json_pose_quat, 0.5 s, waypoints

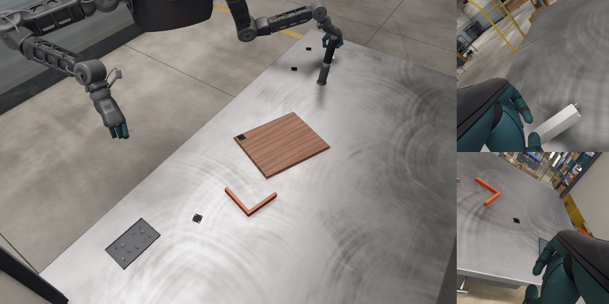R 470 -330 173, 0 0 -100, 99 17 0, 7, tips 17 31 107, 18 63 108, 6 43 74, -10 41 66. L 128 781 38, 0 0 -100, -43 -90 0, 7, tips 18 -31 107, 18 -63 108, 6 -43 74, -10 -40 66. Base. Camera 1297 -287 962, -60 25 -76, 38 92 0
{"right": {"position": [0.470, -0.330, 0.173], "rotation": [0.002, -0.644, -0.765, 0.001], "gripper": 0.007, "thumb": [0.017, 0.031, 0.107], "index": [0.018, 0.063, 0.108], "middle": [0.006, 0.043, 0.074], "ring": [-0.010, 0.041, 0.066]}, "left": {"position": [0.128, 0.781, 0.038], "rotation": [0.001, -0.975, 0.221, 0.000], "gripper": 0.007, "thumb": [0.018, -0.031, 0.107], "index": [0.018, -0.063, 0.108], "middle": [0.006, -0.043, 0.074], "ring": [-0.010, -0.040, 0.066]}, "base": [0.000, 0.000, 0.000]}

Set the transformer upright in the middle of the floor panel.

{"right": {"thumb": [0.018, 0.031, 0.107], "middle": [0.007, 0.043, 0.074], "ring": [-0.010, 0.040, 0.065]}, "left": {"position": [0.155, 0.773, 0.019], "rotation": [0.047, -0.976, 0.211, -0.010], "gripper": 0.015, "thumb": [0.016, -0.025, 0.106], "index": [0.017, -0.068, 0.108]}}
